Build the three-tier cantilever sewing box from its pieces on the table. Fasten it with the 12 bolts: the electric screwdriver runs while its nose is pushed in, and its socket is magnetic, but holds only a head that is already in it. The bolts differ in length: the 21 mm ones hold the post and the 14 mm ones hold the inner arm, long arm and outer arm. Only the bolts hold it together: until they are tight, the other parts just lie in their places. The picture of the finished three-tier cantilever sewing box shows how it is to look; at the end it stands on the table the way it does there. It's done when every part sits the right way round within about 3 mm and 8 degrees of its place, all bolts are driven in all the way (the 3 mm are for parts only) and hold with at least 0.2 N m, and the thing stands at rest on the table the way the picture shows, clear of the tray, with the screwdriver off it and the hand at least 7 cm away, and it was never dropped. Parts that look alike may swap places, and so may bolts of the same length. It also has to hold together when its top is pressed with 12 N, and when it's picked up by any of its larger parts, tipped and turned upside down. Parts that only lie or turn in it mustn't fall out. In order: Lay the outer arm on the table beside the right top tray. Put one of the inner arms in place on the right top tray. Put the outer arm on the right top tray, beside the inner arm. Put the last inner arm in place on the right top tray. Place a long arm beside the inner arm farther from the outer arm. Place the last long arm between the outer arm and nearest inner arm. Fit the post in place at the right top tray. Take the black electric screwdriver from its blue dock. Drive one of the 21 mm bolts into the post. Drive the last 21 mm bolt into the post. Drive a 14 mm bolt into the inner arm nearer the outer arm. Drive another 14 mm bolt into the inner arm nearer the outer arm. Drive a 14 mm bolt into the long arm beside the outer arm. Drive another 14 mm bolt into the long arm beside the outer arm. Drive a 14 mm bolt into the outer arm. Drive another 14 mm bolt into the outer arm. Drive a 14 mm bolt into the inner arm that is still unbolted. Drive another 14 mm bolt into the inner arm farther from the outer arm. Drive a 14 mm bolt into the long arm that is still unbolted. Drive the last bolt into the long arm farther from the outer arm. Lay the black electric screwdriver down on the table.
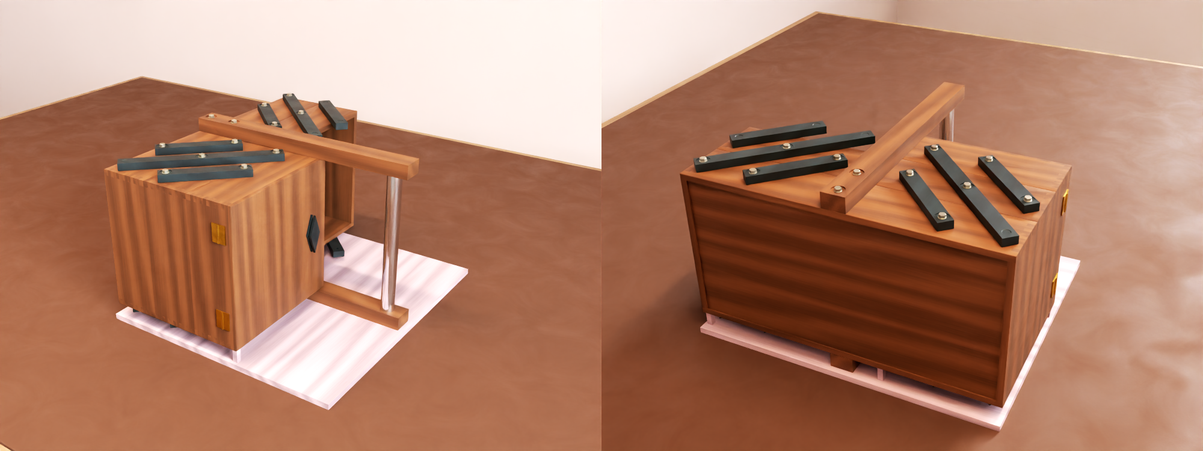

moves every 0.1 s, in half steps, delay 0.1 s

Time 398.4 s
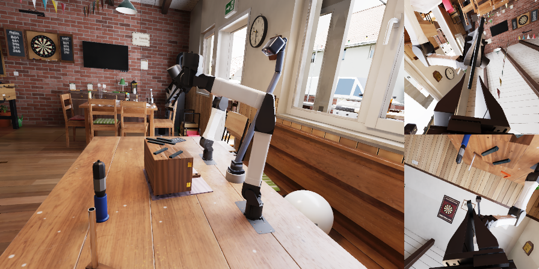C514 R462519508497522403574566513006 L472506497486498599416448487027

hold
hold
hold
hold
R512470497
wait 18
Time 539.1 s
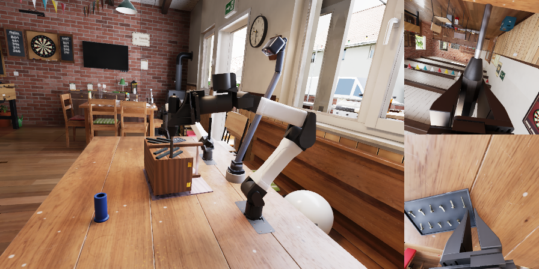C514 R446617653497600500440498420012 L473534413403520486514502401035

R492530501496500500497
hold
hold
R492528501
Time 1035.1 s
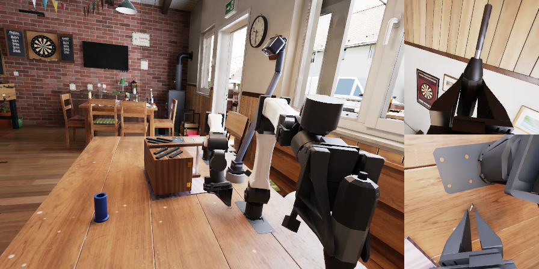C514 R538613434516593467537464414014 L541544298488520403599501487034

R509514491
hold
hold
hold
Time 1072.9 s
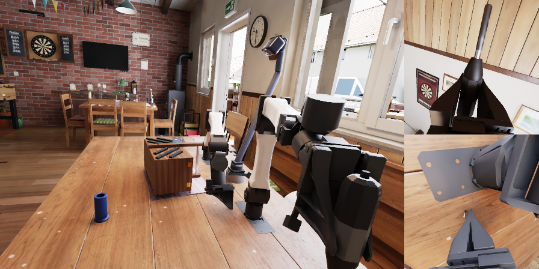C514 R540615432517589457535454418000 L541544298488519403599501488034

R494454521503498508500
R494454520503498508500
R496456520503498508500
R496456518503496506500
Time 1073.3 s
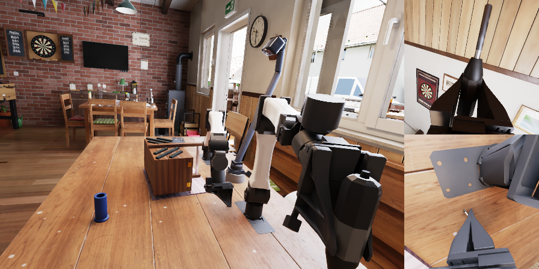C514 R540614435515591462536459416000 L541543298488519403599501488034

R498458520503496506500
R498460522503496506500
R498462522503496506500
R498462520503498506500
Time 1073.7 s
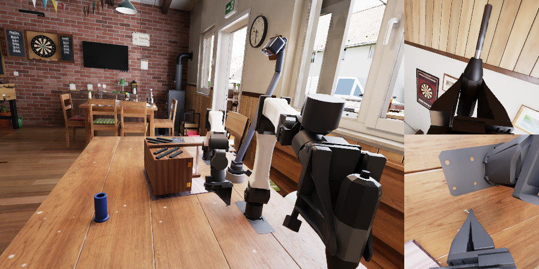C514 R539614437514593466537463415000 L541543298488519403599501488034

R498464518503496506500
R499462512
R501456508497496506500
R502450504494496503500
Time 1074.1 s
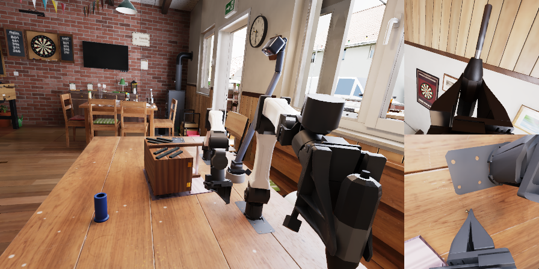C514 R538614439512594469537466413000 L541543298488519403599501488034

R504442500490496503500
R502436498
R502434496488496503500
hold
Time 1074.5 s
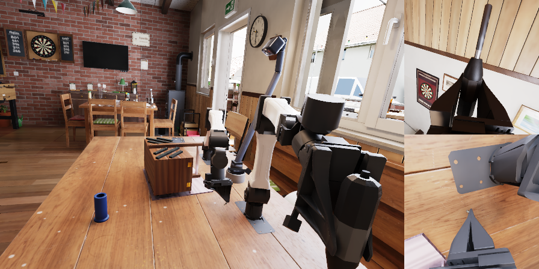C514 R538612440512594469537466414000 L541543298488519403599501488034

hold
hold
hold
hold
hold
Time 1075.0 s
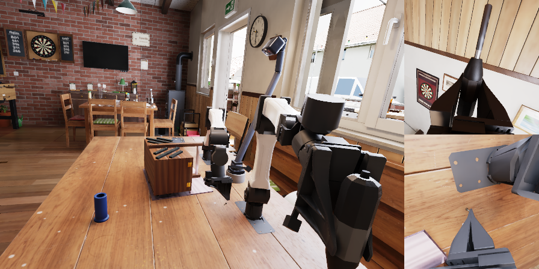C514 R538610440512594468537466414000 L541543298488519403599501488034

hold
hold
hold
hold
hold
hold
hold
hold
hold
hold
hold
hold
hold
hold
hold
hold
R503458494
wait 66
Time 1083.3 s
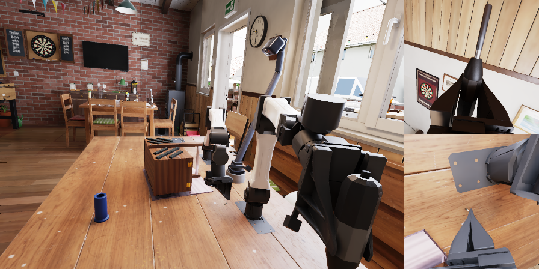C514 R539610440512594468538465414000 L541543298488519403599501488034

hold
hold
hold
hold
hold
hold
hold
hold
hold
hold
hold
hold
hold
hold
hold
R502462496
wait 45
R500476498493492505500
R498504502499480514500
R493526505502468520500
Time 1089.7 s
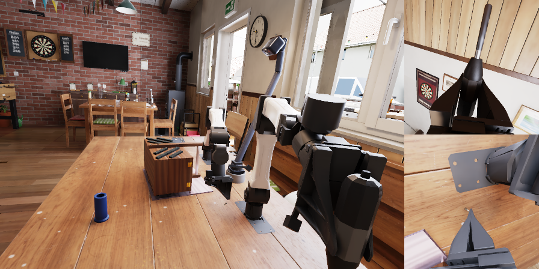C514 R538610440512594467539465415000 L541543298488519403599501488034

R492530503503462526500
R492534501503458528500
R491538505505458529500
R491536511505456529514
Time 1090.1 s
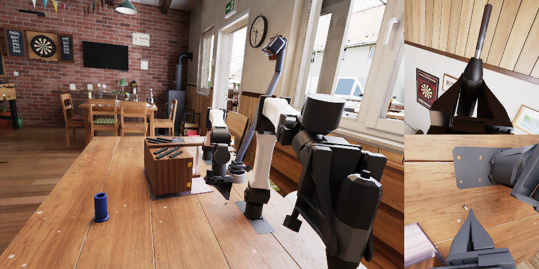C514 R538611439508594467554468422000 L541543298488519403599501488034

R489528511505456529512
R487522507503456528500
R488520503503458528500
R487520505503458528500
